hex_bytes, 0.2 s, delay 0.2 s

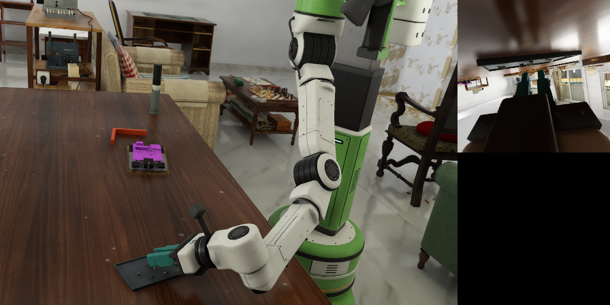R -81 591 838, -80 47 37, -42 0 -91, 16. Base. Camera 629, 5 36 93, 99 -13 0

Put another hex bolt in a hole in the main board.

826801814800800800DEF800800800
